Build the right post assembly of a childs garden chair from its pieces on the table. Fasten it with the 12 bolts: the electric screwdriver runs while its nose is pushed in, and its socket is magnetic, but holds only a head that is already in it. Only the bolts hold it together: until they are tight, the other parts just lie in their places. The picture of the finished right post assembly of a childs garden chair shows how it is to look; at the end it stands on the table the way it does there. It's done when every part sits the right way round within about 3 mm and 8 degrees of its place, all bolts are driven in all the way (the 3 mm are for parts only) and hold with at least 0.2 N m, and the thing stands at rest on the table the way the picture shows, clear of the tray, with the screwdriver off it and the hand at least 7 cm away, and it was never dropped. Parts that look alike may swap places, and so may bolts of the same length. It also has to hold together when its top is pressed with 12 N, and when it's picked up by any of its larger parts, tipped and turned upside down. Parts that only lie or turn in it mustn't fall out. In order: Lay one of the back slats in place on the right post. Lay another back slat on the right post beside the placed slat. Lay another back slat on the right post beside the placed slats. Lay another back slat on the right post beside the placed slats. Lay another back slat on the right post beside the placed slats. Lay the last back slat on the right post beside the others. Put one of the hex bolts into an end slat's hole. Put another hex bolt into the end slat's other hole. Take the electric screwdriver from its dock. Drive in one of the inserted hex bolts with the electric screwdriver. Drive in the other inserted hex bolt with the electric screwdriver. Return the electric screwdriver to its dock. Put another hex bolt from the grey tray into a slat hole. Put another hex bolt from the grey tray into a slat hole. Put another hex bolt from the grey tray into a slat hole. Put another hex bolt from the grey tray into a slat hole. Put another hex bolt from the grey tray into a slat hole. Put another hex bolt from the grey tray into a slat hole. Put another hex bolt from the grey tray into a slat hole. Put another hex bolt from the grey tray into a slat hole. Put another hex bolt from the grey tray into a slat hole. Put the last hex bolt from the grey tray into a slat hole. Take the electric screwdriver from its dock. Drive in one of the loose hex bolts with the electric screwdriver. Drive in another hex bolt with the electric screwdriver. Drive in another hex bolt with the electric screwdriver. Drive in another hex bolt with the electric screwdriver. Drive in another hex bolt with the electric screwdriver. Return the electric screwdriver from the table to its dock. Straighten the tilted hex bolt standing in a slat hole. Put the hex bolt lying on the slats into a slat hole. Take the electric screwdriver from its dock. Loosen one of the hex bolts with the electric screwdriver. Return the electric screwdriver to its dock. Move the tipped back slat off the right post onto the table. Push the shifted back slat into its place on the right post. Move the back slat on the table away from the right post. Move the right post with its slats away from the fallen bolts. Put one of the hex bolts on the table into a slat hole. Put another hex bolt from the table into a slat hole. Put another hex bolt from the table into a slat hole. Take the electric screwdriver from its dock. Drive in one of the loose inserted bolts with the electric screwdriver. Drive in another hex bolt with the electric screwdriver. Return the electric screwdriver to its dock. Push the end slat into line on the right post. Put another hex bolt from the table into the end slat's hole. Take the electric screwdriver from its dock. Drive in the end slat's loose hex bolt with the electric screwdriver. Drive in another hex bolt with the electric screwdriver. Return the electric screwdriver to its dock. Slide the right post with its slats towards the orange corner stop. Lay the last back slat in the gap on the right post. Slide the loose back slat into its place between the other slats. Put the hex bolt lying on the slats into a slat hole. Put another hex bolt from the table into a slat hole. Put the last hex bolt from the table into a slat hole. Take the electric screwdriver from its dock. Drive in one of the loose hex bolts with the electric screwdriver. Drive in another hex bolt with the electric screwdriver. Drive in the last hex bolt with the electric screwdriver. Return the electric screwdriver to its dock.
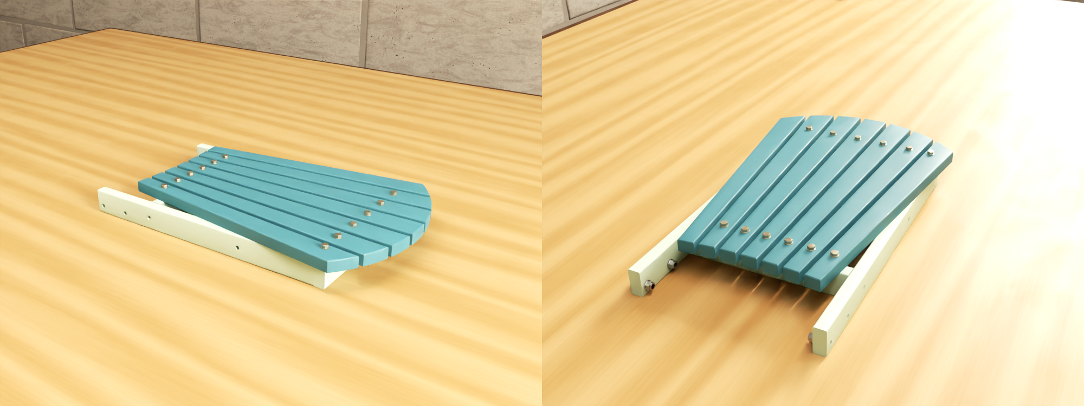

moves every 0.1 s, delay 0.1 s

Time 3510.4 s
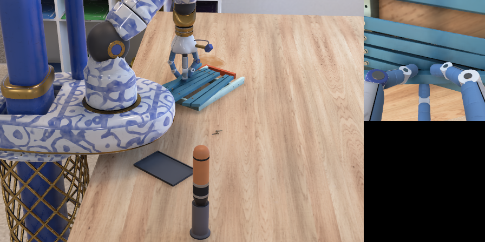C529 R502715718500600500416501445024t500481646i517509645m481511647e508597659

hold
hold
R500500500500501500500
hold
hold
